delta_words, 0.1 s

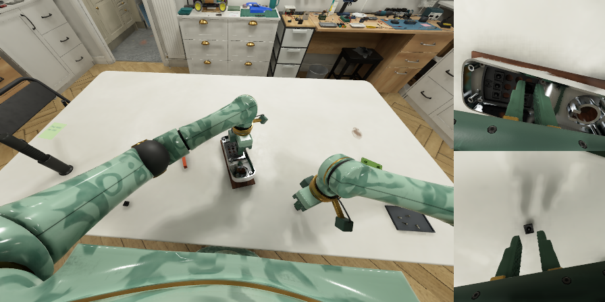R 244 499 138, 0 100 0, -92 0 -39, 24. L 51 505 354, 0 100 0, 22 0 -97, 14. Base. Camera 1311, 0 82 57, 100 0 0

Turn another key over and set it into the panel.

L down 2 close 5 B500500500
